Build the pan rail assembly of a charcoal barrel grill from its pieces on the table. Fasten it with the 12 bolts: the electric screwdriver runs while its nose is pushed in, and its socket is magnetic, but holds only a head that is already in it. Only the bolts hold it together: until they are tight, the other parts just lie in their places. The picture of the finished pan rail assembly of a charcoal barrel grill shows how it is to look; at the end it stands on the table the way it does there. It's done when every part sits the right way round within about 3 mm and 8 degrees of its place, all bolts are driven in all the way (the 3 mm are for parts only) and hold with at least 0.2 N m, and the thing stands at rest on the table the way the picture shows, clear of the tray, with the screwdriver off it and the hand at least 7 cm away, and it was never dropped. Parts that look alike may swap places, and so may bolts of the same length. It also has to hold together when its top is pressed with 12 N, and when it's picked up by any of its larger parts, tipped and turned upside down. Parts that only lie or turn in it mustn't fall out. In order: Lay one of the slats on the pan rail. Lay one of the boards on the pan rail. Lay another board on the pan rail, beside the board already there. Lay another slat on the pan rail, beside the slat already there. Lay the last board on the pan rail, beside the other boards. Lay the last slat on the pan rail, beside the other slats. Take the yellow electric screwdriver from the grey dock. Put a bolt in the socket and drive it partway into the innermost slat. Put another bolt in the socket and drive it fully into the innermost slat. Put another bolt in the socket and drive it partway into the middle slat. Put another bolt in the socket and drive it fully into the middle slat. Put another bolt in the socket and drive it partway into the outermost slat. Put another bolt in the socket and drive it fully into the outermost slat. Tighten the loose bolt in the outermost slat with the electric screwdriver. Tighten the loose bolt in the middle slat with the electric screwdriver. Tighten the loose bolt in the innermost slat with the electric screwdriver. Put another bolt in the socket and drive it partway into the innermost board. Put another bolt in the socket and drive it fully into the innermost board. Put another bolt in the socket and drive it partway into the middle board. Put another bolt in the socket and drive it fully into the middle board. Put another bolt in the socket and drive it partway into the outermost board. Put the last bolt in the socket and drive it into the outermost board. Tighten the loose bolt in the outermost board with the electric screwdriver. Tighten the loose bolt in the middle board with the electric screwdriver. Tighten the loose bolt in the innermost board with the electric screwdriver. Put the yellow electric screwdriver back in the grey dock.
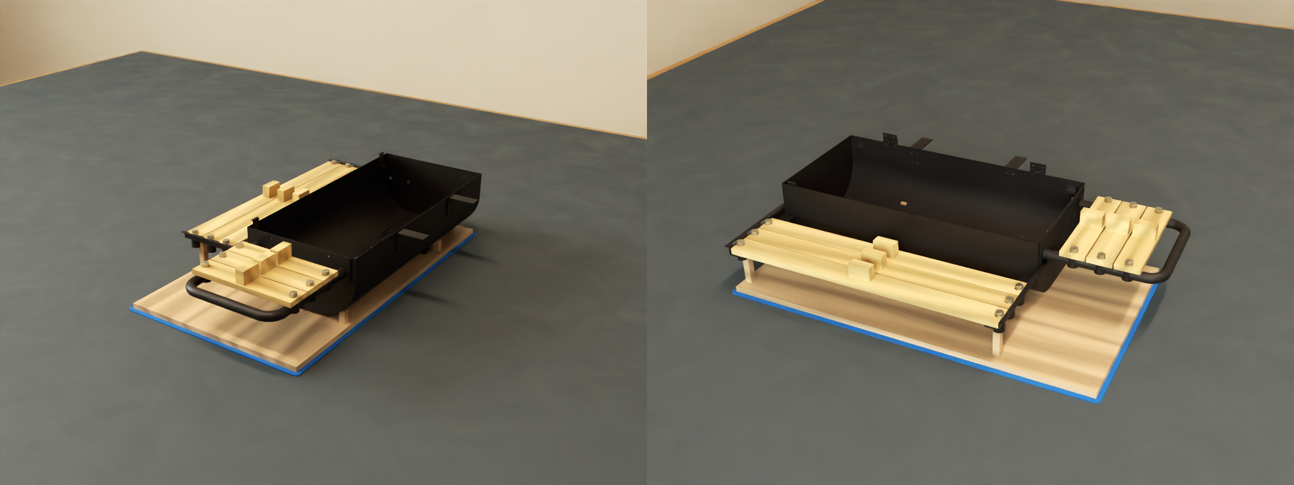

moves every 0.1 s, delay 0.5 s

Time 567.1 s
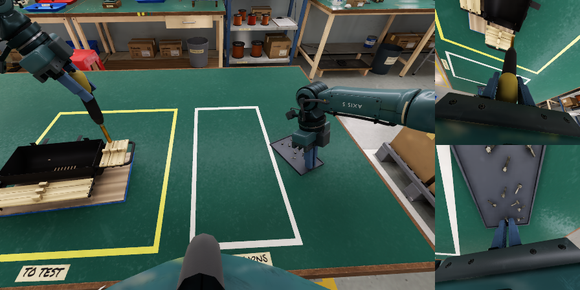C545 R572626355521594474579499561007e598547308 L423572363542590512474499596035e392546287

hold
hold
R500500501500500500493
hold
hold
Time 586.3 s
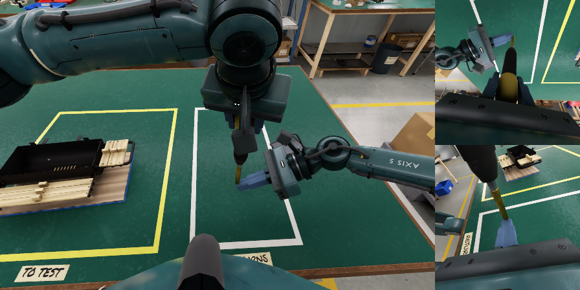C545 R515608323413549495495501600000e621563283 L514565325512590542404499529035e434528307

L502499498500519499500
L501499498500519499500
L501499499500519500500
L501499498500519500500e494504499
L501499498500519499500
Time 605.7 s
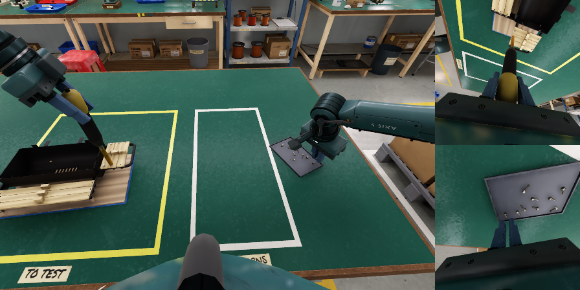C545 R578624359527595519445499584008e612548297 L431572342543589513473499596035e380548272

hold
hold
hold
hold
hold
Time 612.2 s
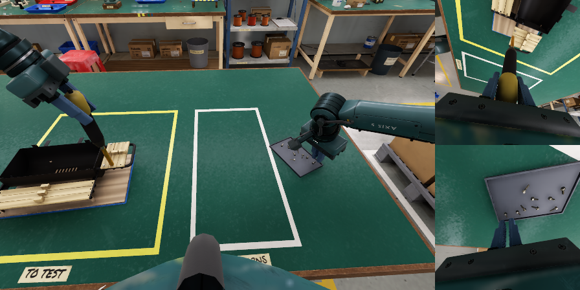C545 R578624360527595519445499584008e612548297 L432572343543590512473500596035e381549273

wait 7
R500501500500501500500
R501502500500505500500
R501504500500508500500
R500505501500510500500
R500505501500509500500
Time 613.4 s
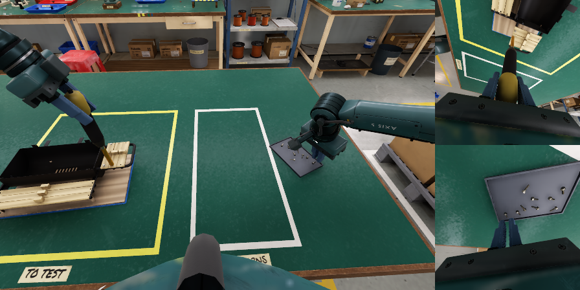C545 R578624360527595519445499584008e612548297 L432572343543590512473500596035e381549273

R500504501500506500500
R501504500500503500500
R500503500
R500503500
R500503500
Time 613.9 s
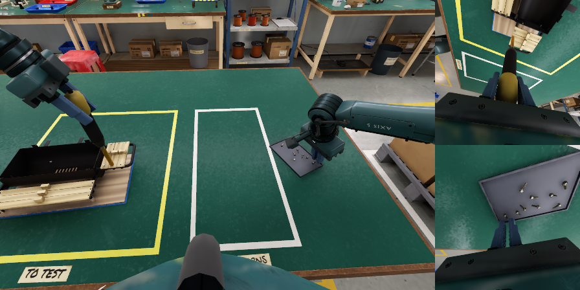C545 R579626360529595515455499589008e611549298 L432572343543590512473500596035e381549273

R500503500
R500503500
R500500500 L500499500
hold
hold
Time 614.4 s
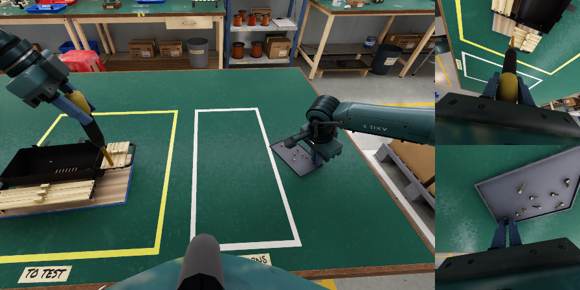C545 R579628360529595514459499591008e610550299 L432572343543590512473500596035e381549273

hold
hold
hold
hold
hold
hold
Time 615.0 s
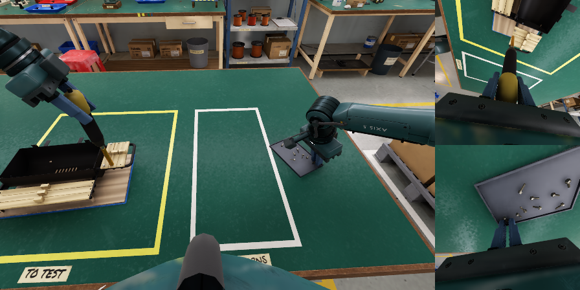C545 R579628360529595514459499591008e610550299 L432572343543590512473500596035e381549273

R500500500500500500492
hold
hold
hold
hold
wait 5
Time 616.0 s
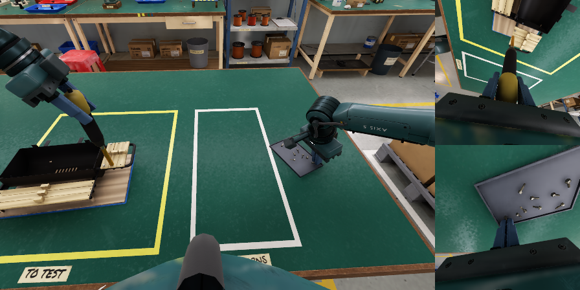C545 R579628360529595514459499591002e610550299 L432572343543590512473500596035e381549273

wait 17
R500499500 L500499500
R500493500 L499491500
R498487499500500501500 L500482500
R493481495500501506500 L504473499500498500500
R485482490499503513500 L513474497500494500500
R474488484498504522500 L528483494500488501500
R465496478497505528500 L540493491499483502500
R461499476497505532500 L548498489499481502500
R459498476496505533500 L551499489499480502500
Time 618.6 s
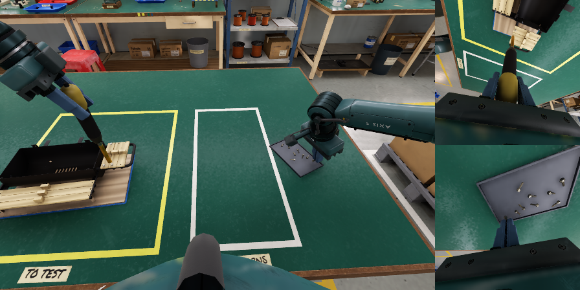C545 R578624359528595514459498591002e611549299 L432568343542590512473500596035e381548273

R460497476495505532500 L551499489499479502500e518492521
R460496475494505532500e512509480 L550498489499479501500
R460496474493505532500 L550497489499479500500e526490527
R461497473492504532500e509518483 L550499489499478500500
R462493475492503532500 L549497489501478500500
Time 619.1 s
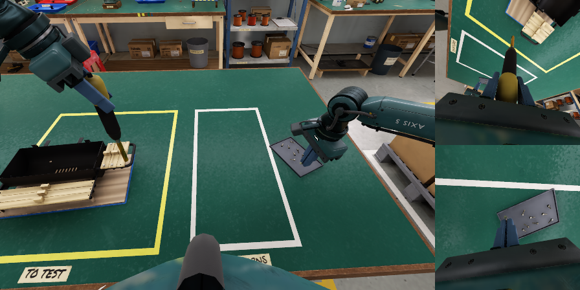C545 R563619349485598509470487594002e619549291 L450562339535591521449500586035e384545278

R462492475492503532500 L549499487501479500500
R464494476490503531500 L548501487501479499500
R466493477490502530500 L549499489502479499500
R470493480492501526500 L549499490502479499500
R474493484494501520500 L547499490502479499500
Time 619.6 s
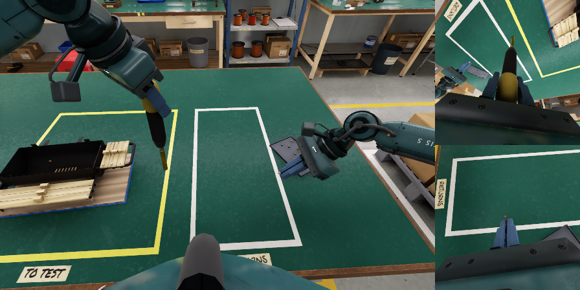C546 R543616336435576501486487598002e625555281 L476561333523592531420499561035e397540291

R478495490496501513500 L542500490502481498500e548478509
R481498495498500506500 L535502491502484498500
R484499498499500502500 L521507495501490499500e524490502
R487500499 L509511498
L501508501
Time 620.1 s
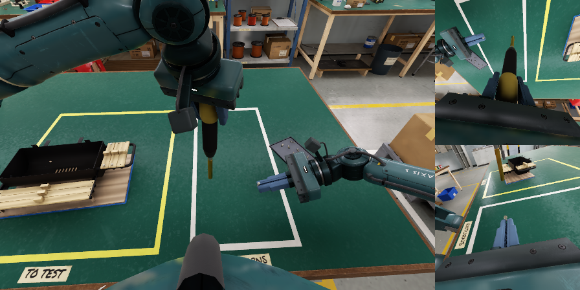C545 R527612325406535495494499600002e624567276 L502562328510591540404498527035e421534305

hold
R500500500
hold
hold
hold
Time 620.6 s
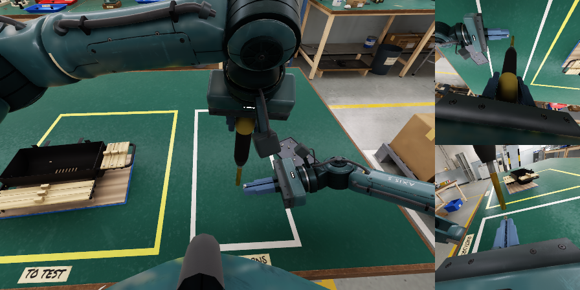C545 R518612323404527495495502600002e621572276 L514566325503590543400499508035e438528308

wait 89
R497499500
R495499500
R494499499
R495499499
R495498499
R495498500
R497498500
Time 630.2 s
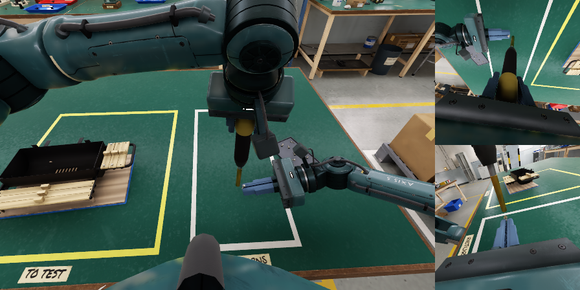C545 R518612323404527495495502600002e621572277 L514566325503590543400499508035e438529308

R499497500
R500496500
R500500500
hold
hold
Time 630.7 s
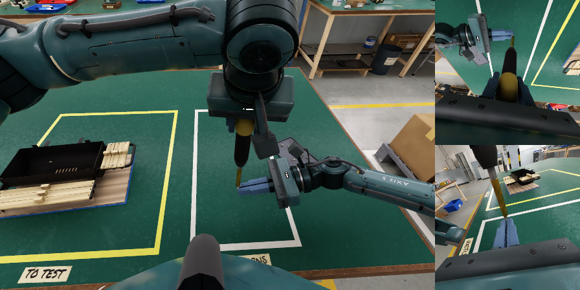C545 R515611323404527494495502600002e620573278 L514566325503590543400499508035e438529308

hold
hold
hold
hold
hold
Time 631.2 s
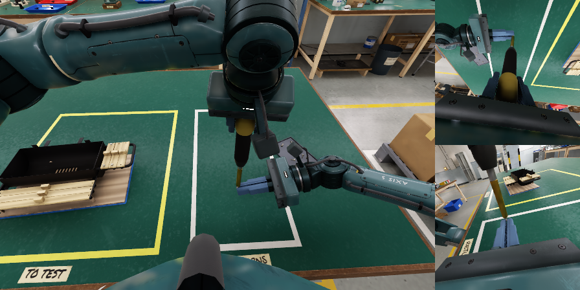C545 R515611323404527494495502600002e620573278 L514566325503590543400500508035e438529308

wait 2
R500499500
R499499500
R498498500500499501500
R497498500
R498498500500500500500
R498499500500500498500
R499499500501500496500
R500499500501500493500
R502498500500500491500
R502498500500500490500
R501498500501500491500
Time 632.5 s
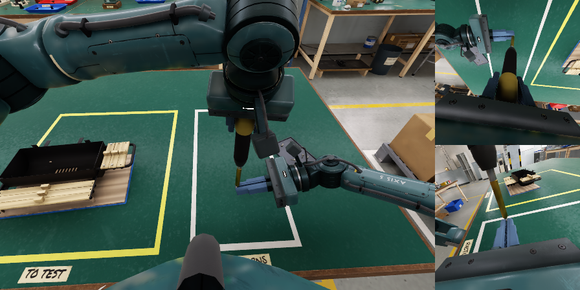C545 R514610323404527494494502600002e619573279 L514566325502590543400499508035e438529308

R501498500501500491500 L500500500
R502498500500500493500
hold
hold
hold
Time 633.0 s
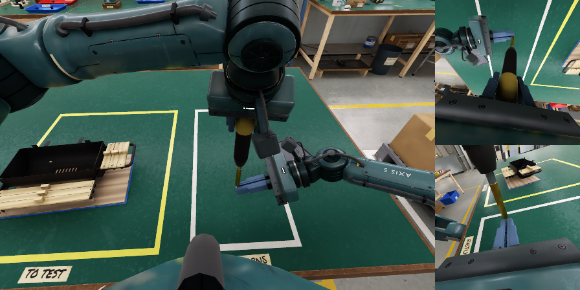C545 R514610323408540494494502600002e620567281 L514566325502590543400499508035e439529308

R500499500500500500500
hold
hold
hold
hold
hold
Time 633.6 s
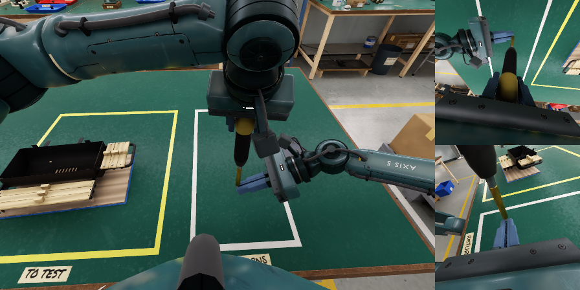C545 R515610323413549494494501600002e621563284 L514566325503590543400499508035e438529308

hold
L501500500500502500500
L501500499500507500500
L501500499500512500500
L502500499500516499500
L502500499500518499500
L502500499500519500500
L502500499500520500500
L502500499499519500500
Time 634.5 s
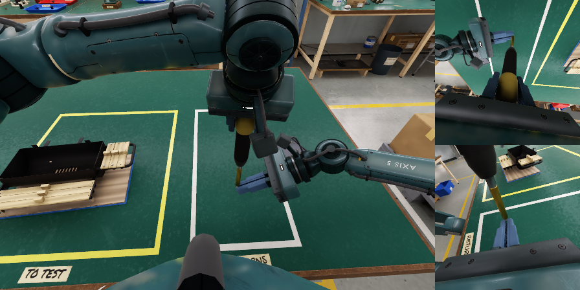C545 R515610323413549494494501600002e621563284 L514566325504590543401499512035e438529308

L502500498499519500500
L502499498500519500500
L502499498500519500500
L501500498499519500500
L501499498499519500500
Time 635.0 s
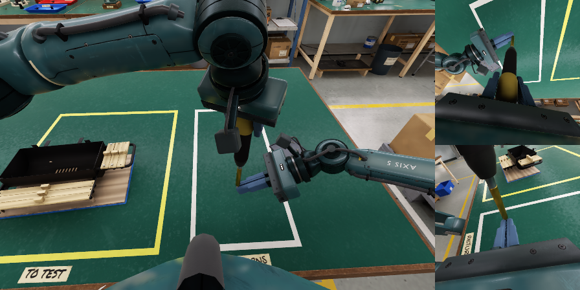C545 R515610323413549494494501600002e621563284 L515566325518590540410499543035e432532308

L501499498500519500500
L501499498500519500500
L501499498500519500500e494503499
L500499498500519500500
L500500498500519500500
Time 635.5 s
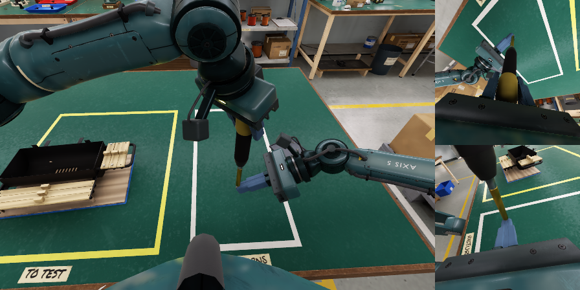C545 R515610323413549494494501600000e621563284 L516566324530590531430499571035e427536307

L500500497499518500500
L500499498500515500500
L500498498500511500500
L500499499
hold
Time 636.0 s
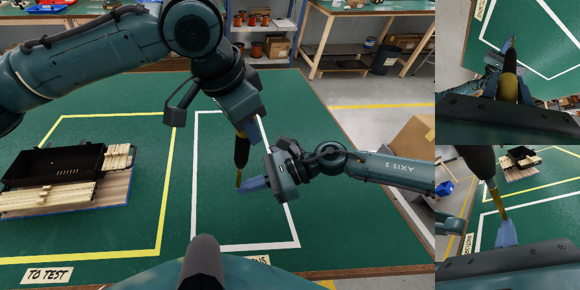C545 R515612323413549495494501600000e620564284 L516568324539590519458499591035e424540306

hold
L500499500
hold
hold
hold
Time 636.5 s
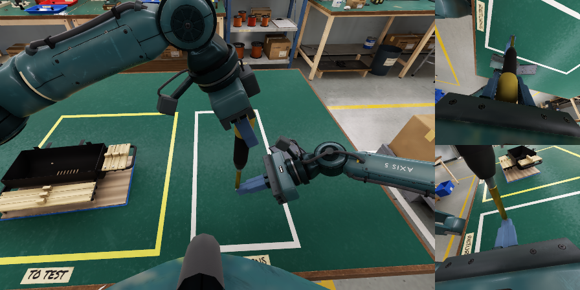C545 R515612323413549494494501600000e620564284 L516568323543590509480500598035e424542306

hold
hold
hold
hold
hold
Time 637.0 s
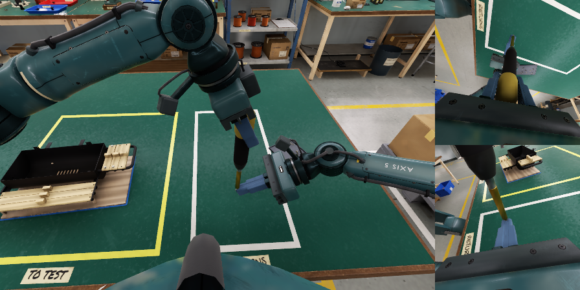C545 R515612323413549494494501600000e620564284 L516568323543590509480500598035e424542306

R500501500500500500514
R500501500500500500509
hold
hold
hold
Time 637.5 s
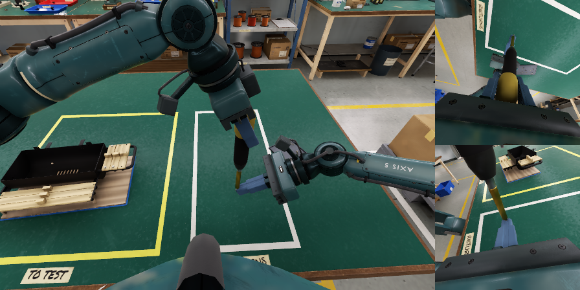C545 R515612323413549494494501600000e620564284 L517568323543590509480500598035e424542306

hold
R504500500 L499495500
R513500501 L496488501
R522501505495504496500 L486486506
R527503512486510490500 L470491514
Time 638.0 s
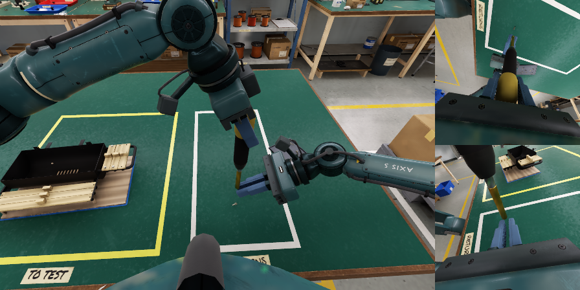C545 R515612323413549494494501600008e620564284 L517568323543590509480500598035e424542306

R528504519478516485500 L457497519500499500500
R529504523475520483500 L452500522
R529504524474523482500 L453499522500499500500
R528504524474524481500 L452498522500499500500
R528504523476526481500 L451498522500499500500
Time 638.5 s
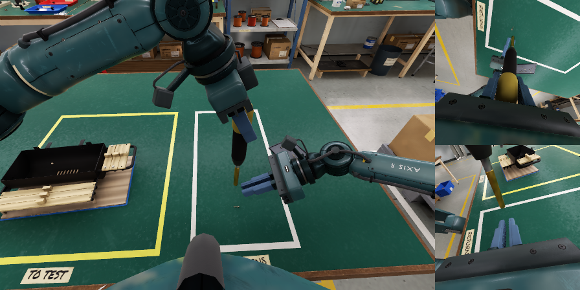C545 R519612324414550495496504600008e622563282 L514564324542590509480500598035e423541306

R529504523478528481500 L450499522500499500500e474500483
R529504523479529481500 L451499522500498500500
R529504523481530481500 L451499522
R530506522483532481500 L451501522
R530504522486533481500 L451499523500499500500
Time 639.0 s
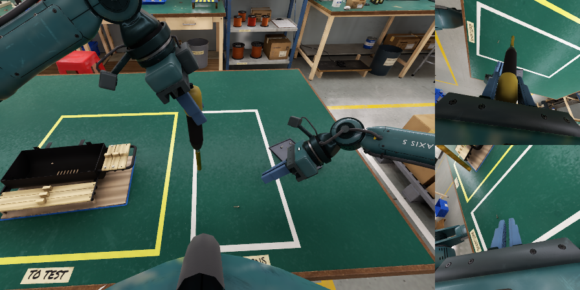C545 R534615335431572496537540584008e622553286 L491564335543590510479500598035e407544298

R530504523488533481500 L451498522
R530503524490534481500 L451499521500498500500
R529502524492534482500 L452500521
R528501522495534482500e482488516 L453500521
R524504519496529484500 L458502518501499501500
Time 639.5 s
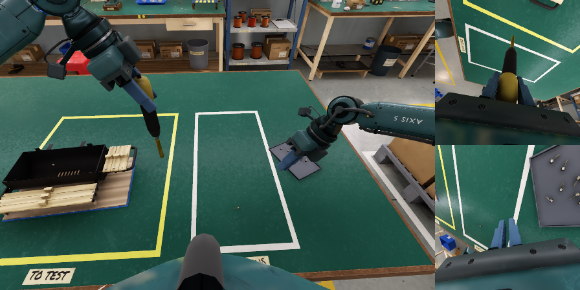C545 R549619348457590496584541535008e617546293 L465565346543590510477500597035e396546290

R517511513497521489500 L466506514
R510518506498513493500 L478511509
R505518503 L490513505500499500500
R501514501 L497511502
L500506500
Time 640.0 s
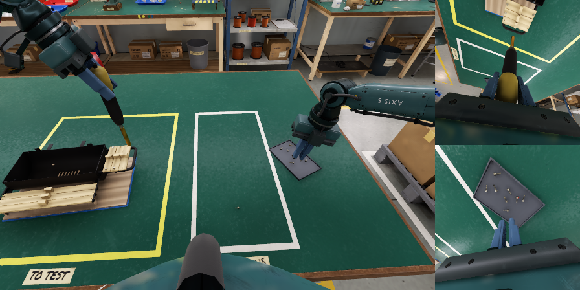C545 R565621360487599497596512474008e609542301 L439566357543589511475500597035e392545287

hold
hold
hold
hold
hold
